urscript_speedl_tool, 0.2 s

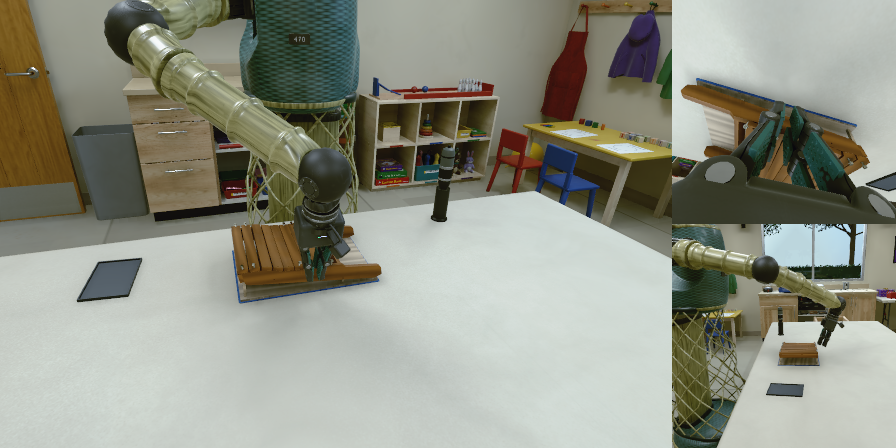R -37 436 686, -10 94 33, -96 0 -29, 10. Base. Camera 517, 1 45 89, 100 -2 0

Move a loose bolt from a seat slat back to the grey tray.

speedl(in_tool([-0.004, -0.001, 0.021, 0.00, 0.00, 0.00]), a=5)
rq_move(232)
set_base([0.000, 0.000, 0.00])
